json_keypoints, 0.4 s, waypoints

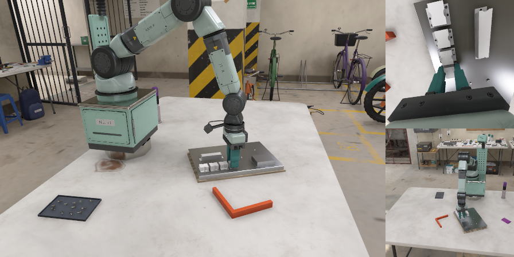R 459 -84 799, 0 0 -100, -44 90 0, 25. Camera 550 -932 1271, -25 89 -37, 97 26 -2
{"arm": {"points": [458.5, -83.8, 919.3, 468.5, -103.9, 799.3, 448.6, -63.4, 799.3]}}

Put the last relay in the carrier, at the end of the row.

{"arm": {"points": [458.0, -83.8, 919.0, 470.9, -109.7, 799.0, 445.5, -57.8, 799.0]}}
